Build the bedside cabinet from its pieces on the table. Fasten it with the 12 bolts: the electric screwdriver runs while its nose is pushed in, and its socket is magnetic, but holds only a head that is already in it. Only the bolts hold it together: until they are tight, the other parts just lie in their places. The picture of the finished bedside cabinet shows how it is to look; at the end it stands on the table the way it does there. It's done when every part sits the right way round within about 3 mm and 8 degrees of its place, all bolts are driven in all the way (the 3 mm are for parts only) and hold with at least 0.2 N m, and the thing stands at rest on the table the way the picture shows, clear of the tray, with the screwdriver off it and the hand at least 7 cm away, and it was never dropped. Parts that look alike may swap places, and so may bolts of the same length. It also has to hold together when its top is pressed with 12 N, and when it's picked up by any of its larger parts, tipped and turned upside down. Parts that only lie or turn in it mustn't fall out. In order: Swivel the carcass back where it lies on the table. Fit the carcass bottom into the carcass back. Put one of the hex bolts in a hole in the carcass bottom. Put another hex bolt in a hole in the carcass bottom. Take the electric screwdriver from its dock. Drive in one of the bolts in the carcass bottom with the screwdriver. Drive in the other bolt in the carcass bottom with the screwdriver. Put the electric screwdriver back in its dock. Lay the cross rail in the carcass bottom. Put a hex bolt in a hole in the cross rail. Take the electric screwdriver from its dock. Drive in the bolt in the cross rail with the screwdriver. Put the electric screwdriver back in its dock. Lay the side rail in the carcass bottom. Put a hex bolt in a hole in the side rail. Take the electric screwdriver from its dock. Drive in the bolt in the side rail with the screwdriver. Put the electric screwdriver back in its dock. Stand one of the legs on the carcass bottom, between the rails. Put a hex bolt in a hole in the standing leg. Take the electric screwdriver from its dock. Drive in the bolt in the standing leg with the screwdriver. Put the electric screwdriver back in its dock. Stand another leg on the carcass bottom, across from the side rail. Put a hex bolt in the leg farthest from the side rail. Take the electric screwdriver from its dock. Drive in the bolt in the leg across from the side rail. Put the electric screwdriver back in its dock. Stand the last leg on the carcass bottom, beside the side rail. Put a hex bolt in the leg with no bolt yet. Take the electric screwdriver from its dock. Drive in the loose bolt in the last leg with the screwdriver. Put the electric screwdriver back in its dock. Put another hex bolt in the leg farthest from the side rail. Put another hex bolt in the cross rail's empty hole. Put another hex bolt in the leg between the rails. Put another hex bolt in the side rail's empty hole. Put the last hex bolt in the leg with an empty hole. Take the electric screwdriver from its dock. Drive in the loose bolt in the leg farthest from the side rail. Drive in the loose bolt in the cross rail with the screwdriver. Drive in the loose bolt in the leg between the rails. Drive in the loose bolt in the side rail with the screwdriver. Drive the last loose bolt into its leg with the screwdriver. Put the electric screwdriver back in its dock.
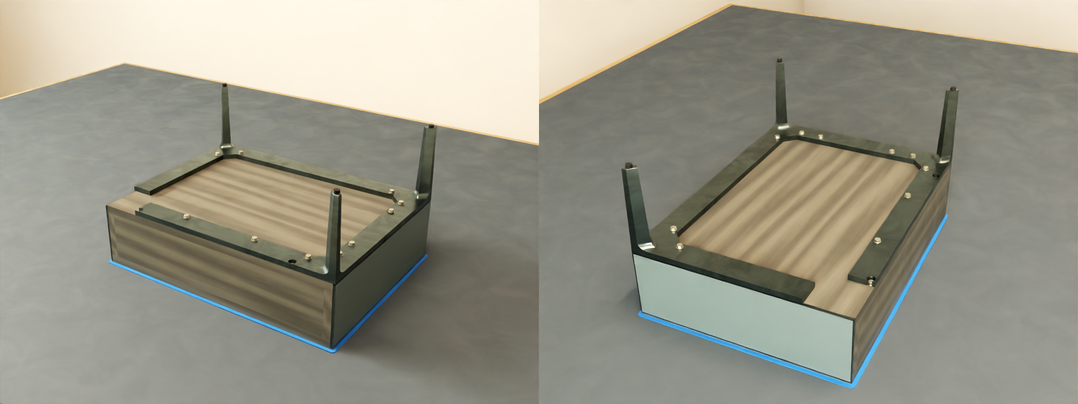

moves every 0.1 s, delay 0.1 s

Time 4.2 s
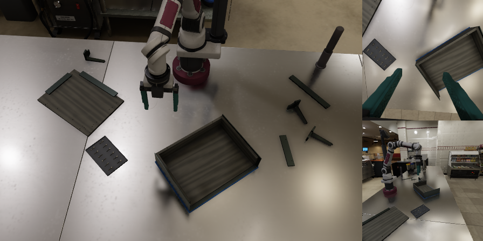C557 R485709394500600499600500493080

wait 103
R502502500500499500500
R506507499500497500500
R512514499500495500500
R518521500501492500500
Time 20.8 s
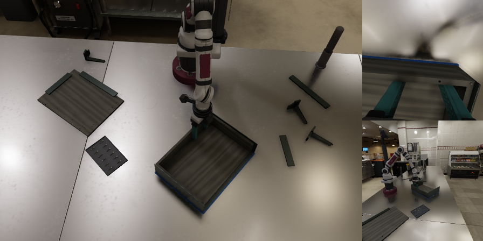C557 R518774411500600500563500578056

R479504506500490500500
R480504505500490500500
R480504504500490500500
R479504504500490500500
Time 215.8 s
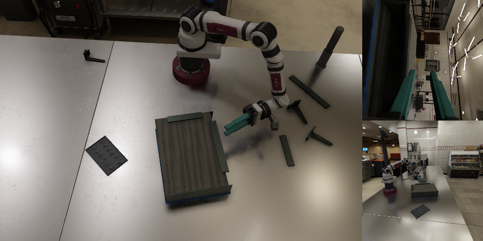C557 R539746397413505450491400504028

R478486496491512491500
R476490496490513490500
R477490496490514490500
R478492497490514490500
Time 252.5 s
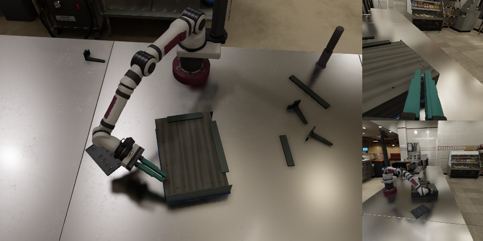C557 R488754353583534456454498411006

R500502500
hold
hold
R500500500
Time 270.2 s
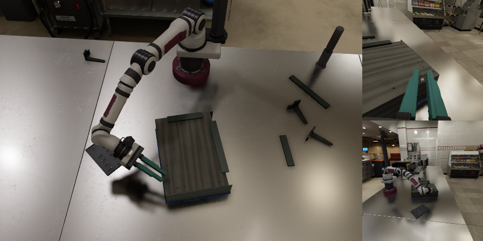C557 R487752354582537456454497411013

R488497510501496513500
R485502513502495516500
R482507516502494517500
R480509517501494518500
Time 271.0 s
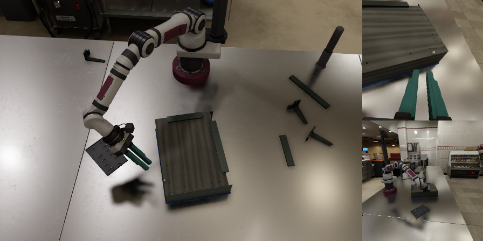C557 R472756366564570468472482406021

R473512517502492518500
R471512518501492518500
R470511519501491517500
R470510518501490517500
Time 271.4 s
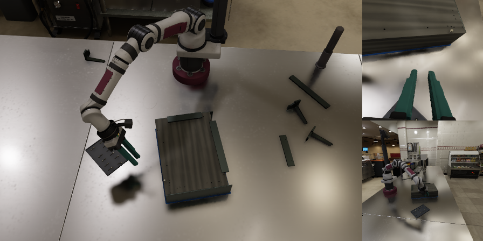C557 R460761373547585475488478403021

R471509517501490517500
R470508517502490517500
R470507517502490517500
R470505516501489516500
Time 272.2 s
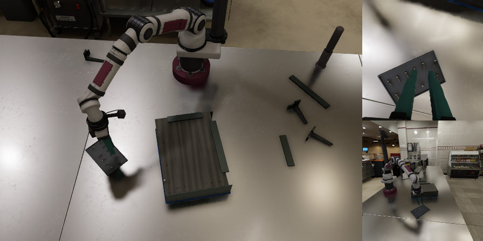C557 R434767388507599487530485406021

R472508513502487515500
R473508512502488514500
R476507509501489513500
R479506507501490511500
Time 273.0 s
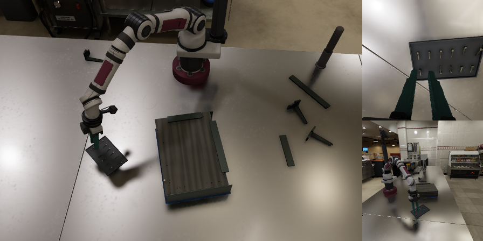C557 R417772394483598489556500417021

R500500500
hold
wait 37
R500501500501500499500
R500503499502500497500
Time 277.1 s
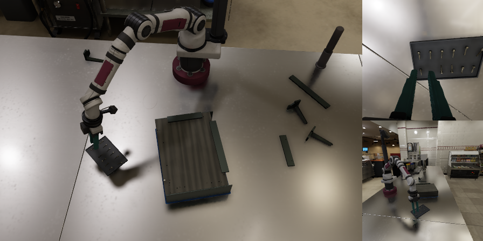C557 R417772394483598489555500417021

R500506499504501494500
R500509500507501490500
R500510500507501489500
R501508500505501491500
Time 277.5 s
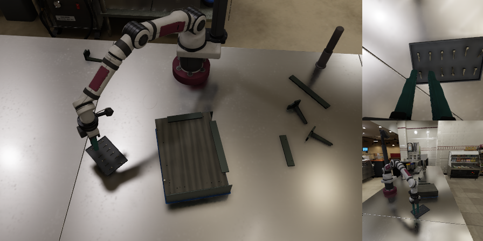C557 R417775394495600498554501416021

R500505500503501495500
hold
hold
R500501500500500500488
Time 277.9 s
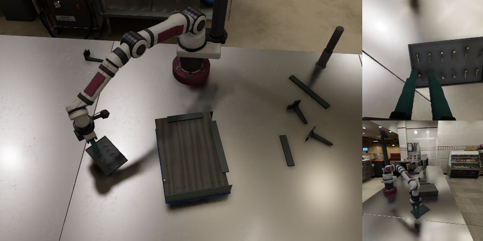C557 R417776394499600500554501416021

hold
R500500500
hold
hold
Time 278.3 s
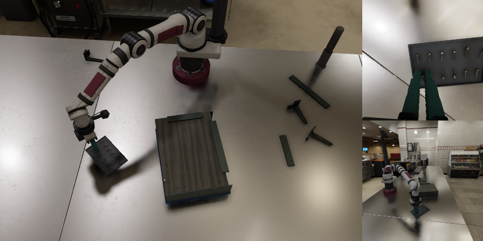C557 R417776394500600500554501416008

R500501500498500504500
R500502500495500508500
R500502499493500511500
R500502500492500512500
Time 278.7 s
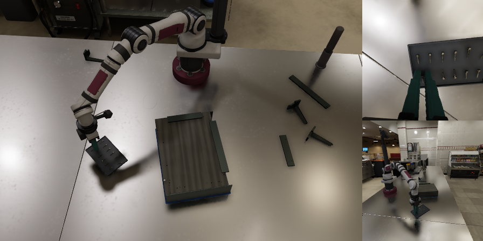C557 R417777394490599494554501416008

R501501500494500509500
hold
hold
hold
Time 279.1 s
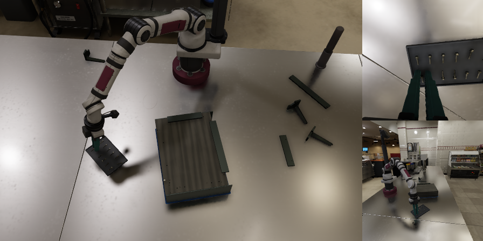C557 R417777394482598489554500416008

hold
R500500500500500500492
hold
hold
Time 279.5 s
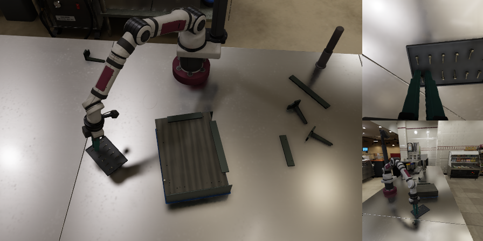C557 R417777394482598489554501416006

hold
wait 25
R500498500
R500495500
R501491502500500499500
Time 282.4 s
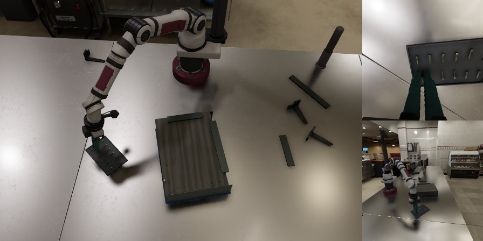C557 R417777394482598489554500416006

R503488503501501498500
R508487506503503496500
R514488509504505493500
R519492513506506489500
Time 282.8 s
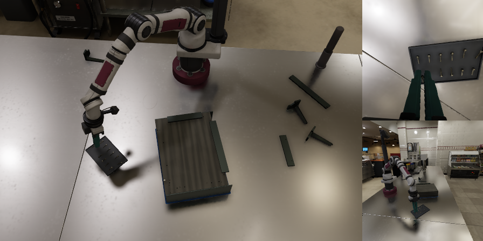C557 R421771396487599493550500414006

R524496516507508486500
R528499518508509485500
R529500517508509484500
R530499516508509484500
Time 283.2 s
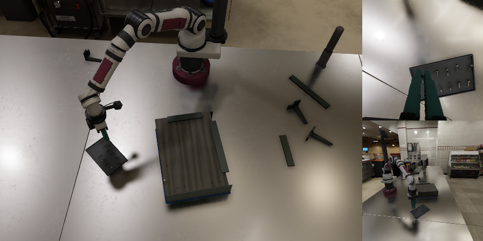C557 R430770402503600502541500409006

R531498515507509483500
R531496513507509483500
R531495512507509483500
R531493510507509483500
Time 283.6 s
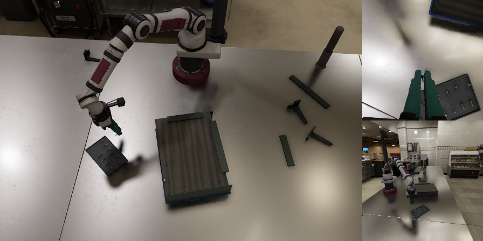C557 R444769409530595510528502404006

R531492507507509483500
R531490505507509483500
R530488503506508483500
R529486500506508482500
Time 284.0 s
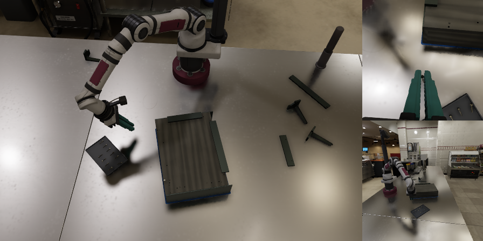C557 R456764411552585513516505401006

R528485498506509482500
R526485497505509482500
R524485496505509483500
R523484495505509483500
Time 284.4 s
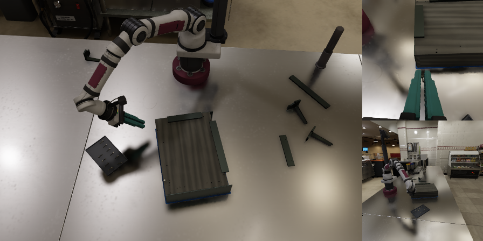C557 R466759410570571512507509401006

R521483495505509482500
R518483494504509482500
R515484492504509483500
R513487491504508484500
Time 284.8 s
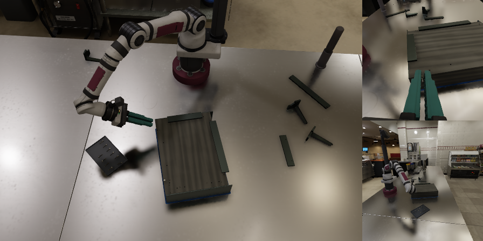C557 R475751407587549505496517401006

R510492491503507486500
R507498492502505489500
R505504494502504493500
R503507496
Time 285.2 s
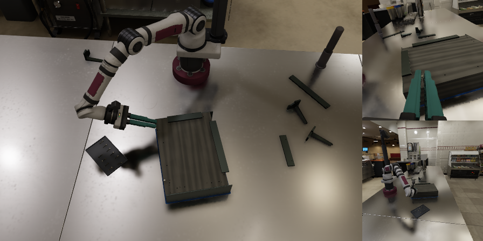C557 R479750404594534499492522403006

R501507498500501499500
R500505499
hold
R500501500
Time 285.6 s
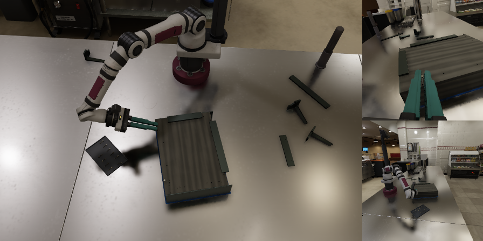C557 R479752403594533499491522403006

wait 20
R501501501
R501503502
R501504502
R500504501
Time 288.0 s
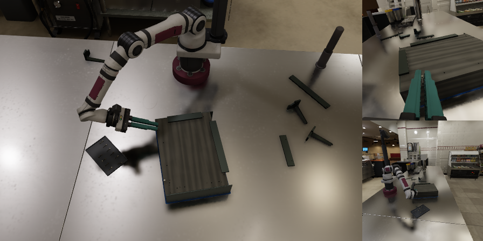C557 R479753404594533499491522403006

R500504501
R500503500
R500502500
R500503500
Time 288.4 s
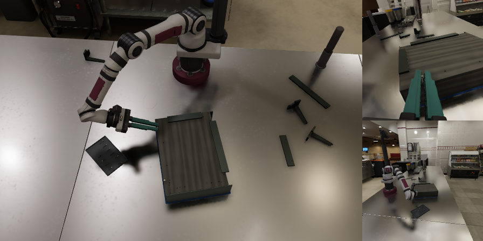C557 R479754404594533499491522403006

R500502500
hold
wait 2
R500501500
R500503500
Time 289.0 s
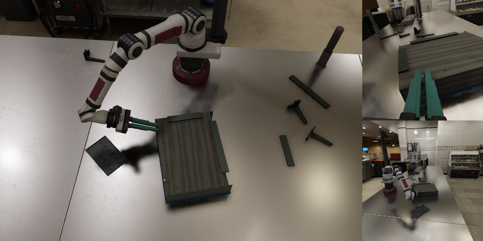C557 R479754404594533499491522403006

R500504500
R500504500
hold
hold
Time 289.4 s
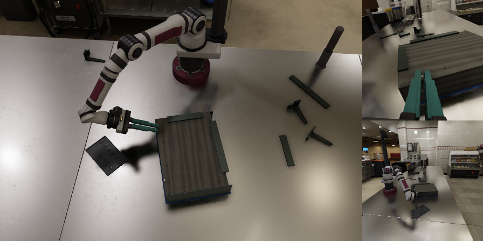C557 R479756404594533499491522403006

hold
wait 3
R500500500500500500514
R500500500500500500507
hold
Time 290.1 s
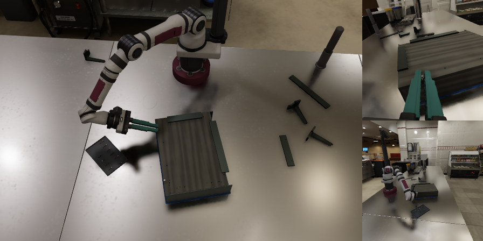C557 R479756404594533499491522403016

hold
hold
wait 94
R500498500
R500495500
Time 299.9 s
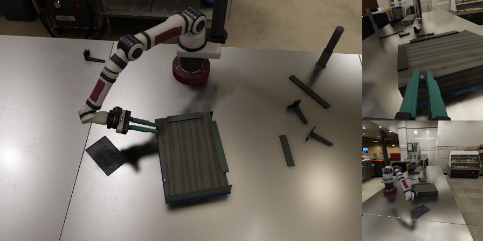C557 R479756404594533499491522403013

R502491500
R504486501500498501500
R510481501500495502500
R517480501500492504500
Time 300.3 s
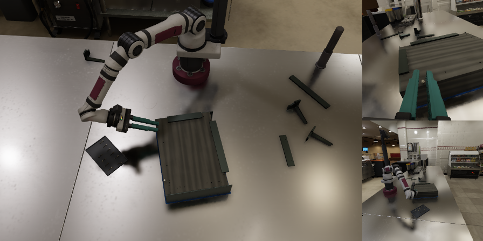C557 R480751404594534500492521403013

R525482500499488506500
R533485500499485507500
R536487500499483508500
R536487502498482508500
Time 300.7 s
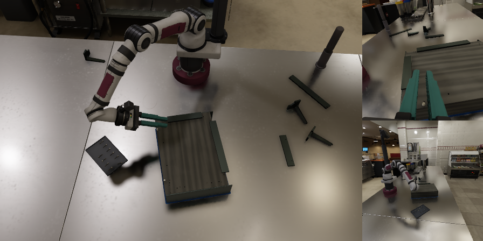C557 R492744404589543516508520402013

R535488502497482508500
R534489502497482508500
R534491502497483508500
R534491504496483507500
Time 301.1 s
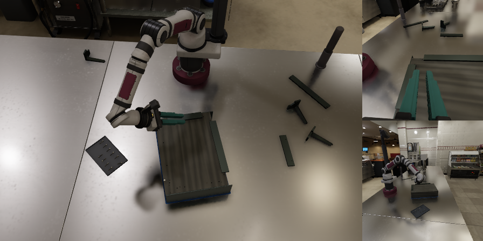C557 R505740405578553534528519406013

R533492505495483507500
R532493504495482507500
R532493504495483507500
R532493506495483507500
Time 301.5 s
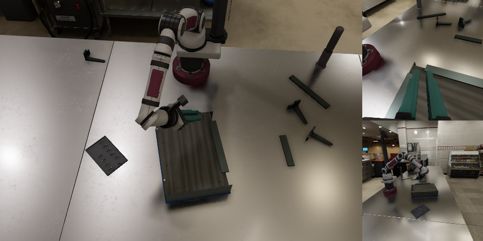C557 R520736407558565549551517416013

R532494506494483506500
R531496506493483506539
R531496505493483505500
R532495503493483505500
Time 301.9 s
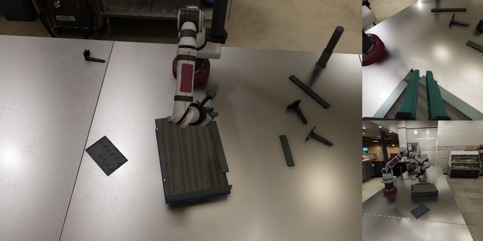C557 R533734409538575554569516429013

R532495503492483505500
R533497504492483504500
R533498504492484503500
R533496504491484503500
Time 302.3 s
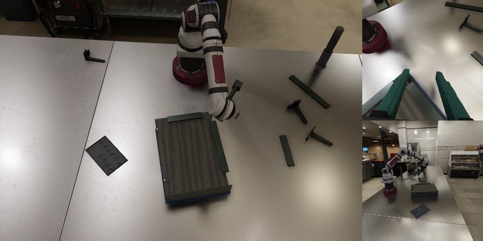C557 R545733411521582554582515445052

R534495505491483503500
R536495507491483502500
R536496509491483501500
R537495511491484501500
